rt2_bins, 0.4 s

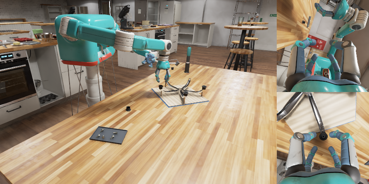R 529 -90 123, 0 0 -100, -57 -82 0, 50, tips 0 -31 123, 31 0 123, 0 32 123, -31 0 123. L 404 88 189, 0 -100 0, 93 0 37, 50, tips 0 32 123, 32 0 123, 0 -31 123, -32 0 123. Base. Camera 623 -1159 512, -21 89 -41, 97 23 0

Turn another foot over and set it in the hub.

0 128 128 132 128 128 128 153 128 128 128 128 128 128 128 128 128 128 128 128 128 128 128 128 128 128 155 128 128 128 128 128 128 128 128 128 128 128 128 128 128 128
